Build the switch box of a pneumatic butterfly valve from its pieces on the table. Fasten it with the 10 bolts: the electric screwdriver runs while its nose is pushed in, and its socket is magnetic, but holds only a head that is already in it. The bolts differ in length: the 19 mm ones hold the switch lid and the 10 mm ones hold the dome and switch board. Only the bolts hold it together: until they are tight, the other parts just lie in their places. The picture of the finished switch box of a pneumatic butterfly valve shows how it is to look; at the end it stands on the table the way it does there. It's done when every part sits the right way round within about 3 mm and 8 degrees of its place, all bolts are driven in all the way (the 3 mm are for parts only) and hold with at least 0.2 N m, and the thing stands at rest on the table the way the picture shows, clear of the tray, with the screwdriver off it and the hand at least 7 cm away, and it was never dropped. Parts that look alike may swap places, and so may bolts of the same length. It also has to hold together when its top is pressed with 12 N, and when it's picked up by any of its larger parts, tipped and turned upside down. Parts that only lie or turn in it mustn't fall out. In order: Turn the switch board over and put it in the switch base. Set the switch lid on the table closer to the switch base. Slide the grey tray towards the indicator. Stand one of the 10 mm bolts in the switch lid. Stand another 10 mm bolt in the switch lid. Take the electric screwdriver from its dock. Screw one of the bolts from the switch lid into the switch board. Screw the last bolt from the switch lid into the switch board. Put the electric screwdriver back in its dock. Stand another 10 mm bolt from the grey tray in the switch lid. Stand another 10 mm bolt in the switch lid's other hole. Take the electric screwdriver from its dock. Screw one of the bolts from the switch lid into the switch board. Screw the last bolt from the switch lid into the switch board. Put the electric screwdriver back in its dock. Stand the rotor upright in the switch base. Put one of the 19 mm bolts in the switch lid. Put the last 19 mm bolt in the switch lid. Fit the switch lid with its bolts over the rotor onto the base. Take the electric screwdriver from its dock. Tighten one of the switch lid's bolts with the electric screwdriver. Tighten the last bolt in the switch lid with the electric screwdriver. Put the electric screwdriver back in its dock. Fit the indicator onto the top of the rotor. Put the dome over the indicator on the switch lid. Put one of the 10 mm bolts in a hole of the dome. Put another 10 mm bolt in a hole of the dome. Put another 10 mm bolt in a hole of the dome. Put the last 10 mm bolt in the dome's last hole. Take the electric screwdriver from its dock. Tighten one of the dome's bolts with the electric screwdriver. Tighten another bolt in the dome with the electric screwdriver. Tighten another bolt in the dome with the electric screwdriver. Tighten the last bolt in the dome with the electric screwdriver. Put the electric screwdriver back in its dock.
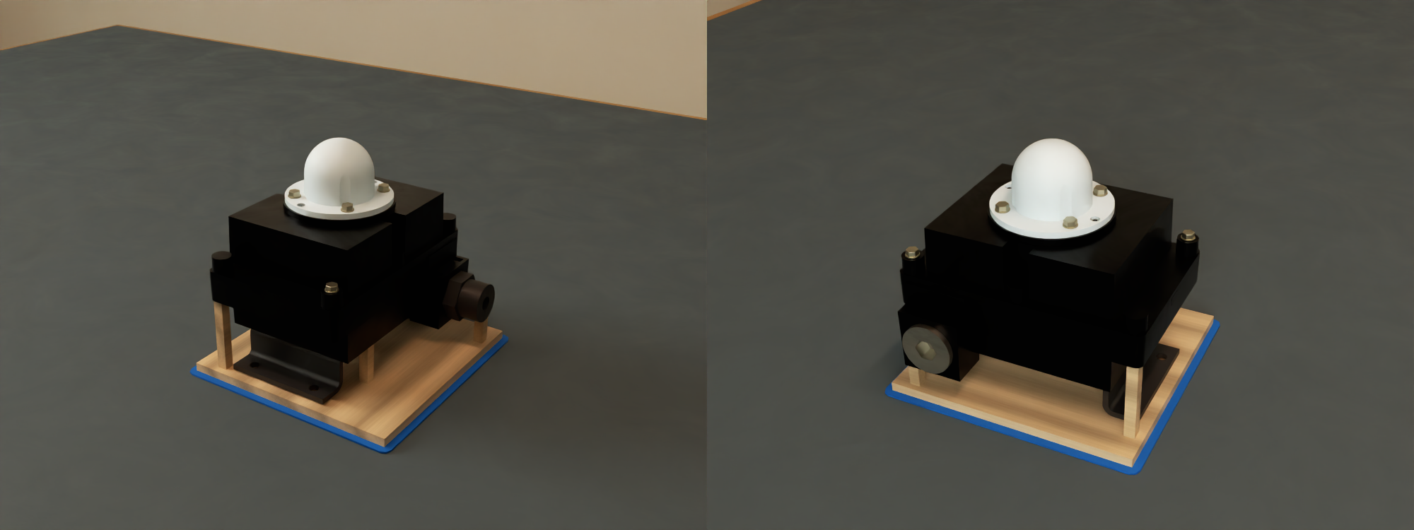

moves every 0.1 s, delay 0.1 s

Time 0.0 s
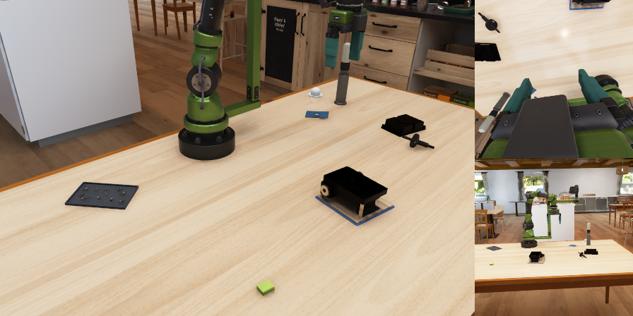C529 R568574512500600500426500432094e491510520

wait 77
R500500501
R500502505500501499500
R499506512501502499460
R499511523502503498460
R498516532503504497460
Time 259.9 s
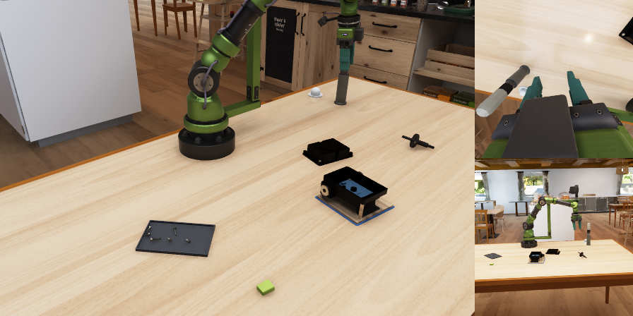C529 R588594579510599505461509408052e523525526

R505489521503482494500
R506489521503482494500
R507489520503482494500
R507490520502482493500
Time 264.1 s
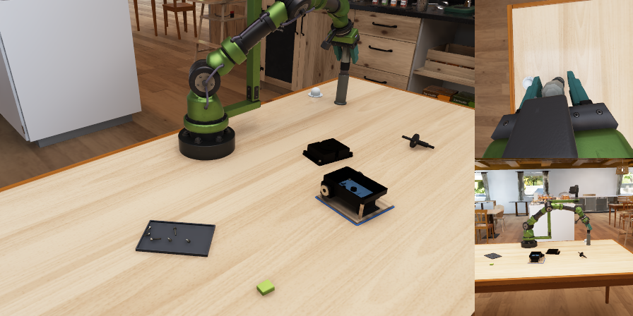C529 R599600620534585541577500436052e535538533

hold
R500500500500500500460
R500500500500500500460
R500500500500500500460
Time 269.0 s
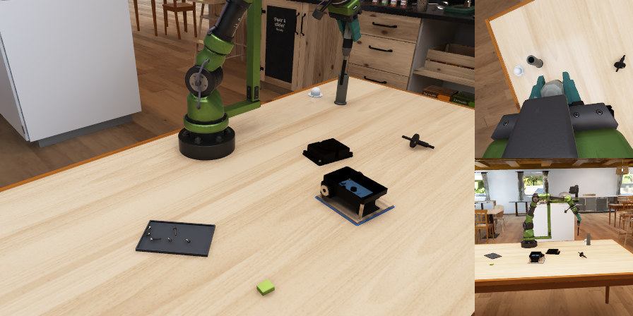C529 R591573583542587526552501415035e508516517

R488513450499513501500
R488514449499513500500
R488515450499513499500
R488516450500513499500
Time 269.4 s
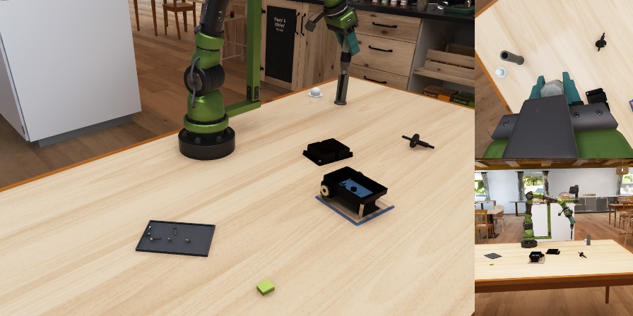C529 R586579561546587517534500406035e492511517

R487516450500513499500
R487516450500513499500
R488517453500513499500
R489518459500511498500
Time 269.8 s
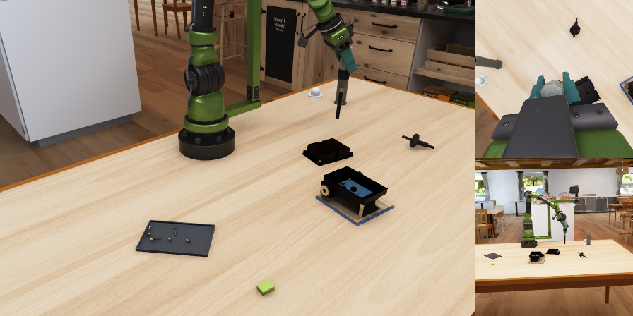C529 R581587539550586507515500401035e480509526

R491517468500508498500
R494515477500506499500
R497513487500504500500
R499510495
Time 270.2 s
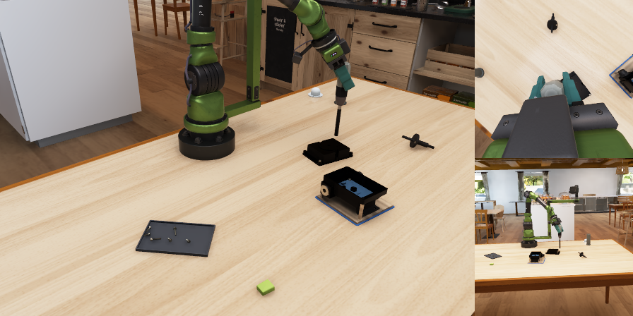C529 R577594525553585501502500400035e478509527

R500506500
hold
hold
hold
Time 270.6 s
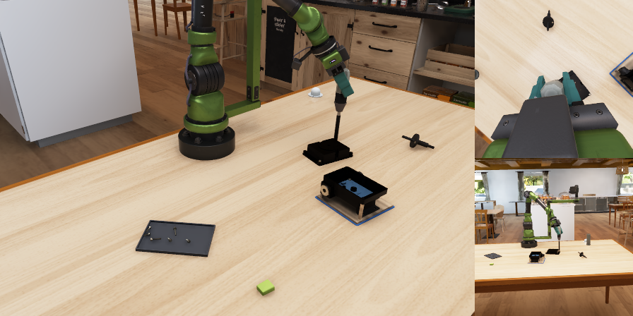C529 R577598524553585500501500400035e480509525

hold
R500500500
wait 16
R500499501
R500500501
R500501501
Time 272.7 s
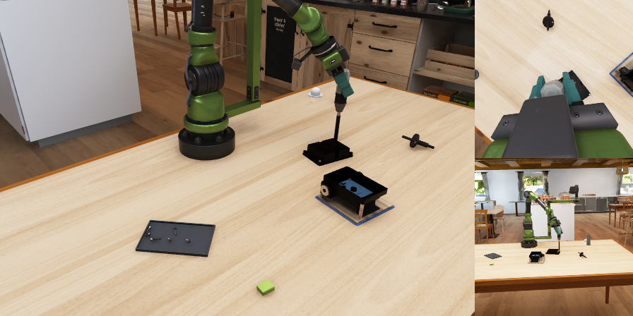C529 R577598524553585500501500400035e480509525

R500503501
R500503501
R500502501
R500504501
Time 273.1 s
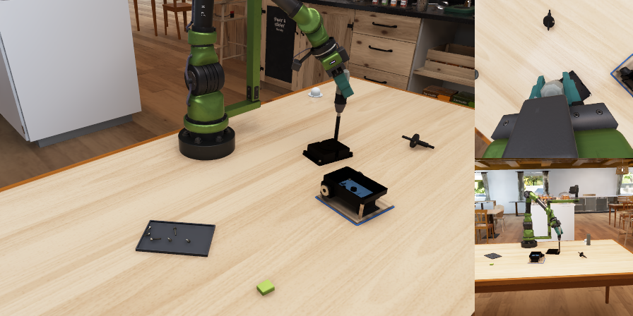C529 R577598524553585500501500400035e480509525

R500504500
R499504500
hold
hold
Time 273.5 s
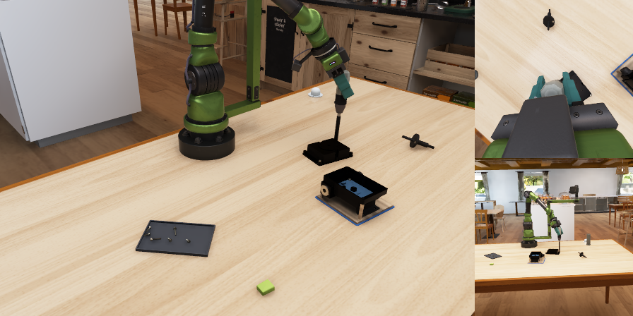C529 R577599524553585500501500400035e481509524

R499503500
hold
R499503499
R499502499
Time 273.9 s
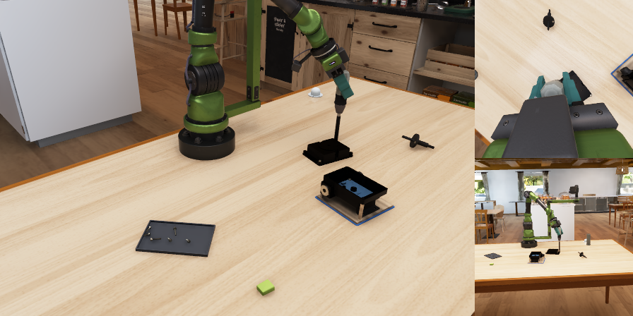C529 R577599524553585500501499400035e481509524

R499501499
R499500500
R499500500
hold
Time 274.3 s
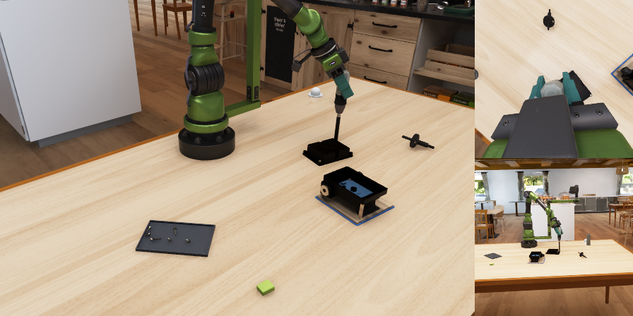C529 R577599524553585500501500400035e481509524

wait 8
R500499500
R500498500
R500495500
R500491500
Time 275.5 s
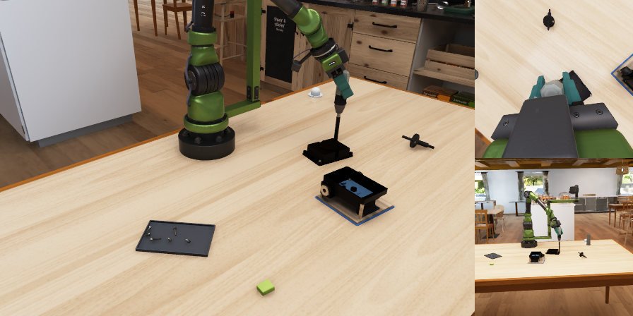C529 R577599524553585500501500400035e480509525

R500486500
R500481499
R499478493
R497476485
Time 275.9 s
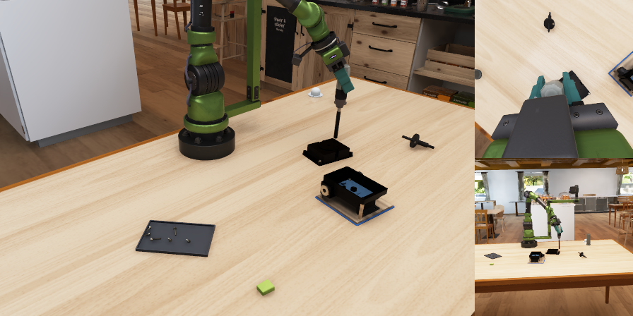C529 R577594524553585500501500400035e477509528

R494478473
R492481464
R490485456
R489488452
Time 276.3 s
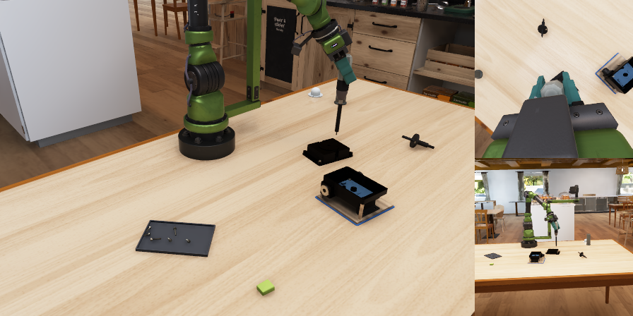C529 R575585513553585500501500400035e473510531

R488491448
R488492446500500500500
R488493446
R488495447
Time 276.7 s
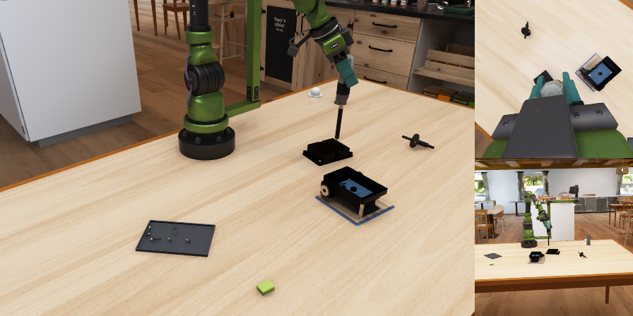C529 R570580491553585501501500400035e474509527

R489497447
R490499447
R491502452
R491504458
